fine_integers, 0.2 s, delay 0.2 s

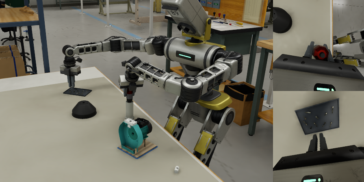R 413 -596 62, -1 0 -100, -49 87 1, 9. L 351 -148 132, -24 -44 -86, -88 48 0, 30. Base. Camera 1278 920 724, -62 -68 -38, -74 67 1
41322,-59626,6207,7955,-30284,-51,919,35070,-14770,13199,13581,-22922,3620,3024,0,0,0

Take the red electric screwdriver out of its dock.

41299,-59618,6256,7957,-30289,-44,959,35084,-14755,17690,13604,-22930,3658,2024,-16,2,0
